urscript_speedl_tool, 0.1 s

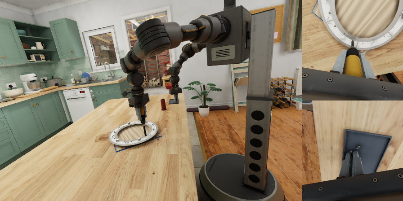R 183 425 1357, -1 100 5, -98 0 -20, 5. L -93 295 737, 1 100 0, 64 0 77, 30. Base. Camera 440, -4 28 96, 99 15 0

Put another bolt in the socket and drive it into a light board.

speedl(in_tool([0.006, 0.001, 0.000, -0.01, 0.00, -0.11]), a=5) # right
rq_move(238) # right
speedl(in_tool([0.002, 0.003, 0.012, 0.00, 0.00, 0.00]), a=5) # left
rq_move(252) # left
set_base([0.000, 0.000, 0.00])
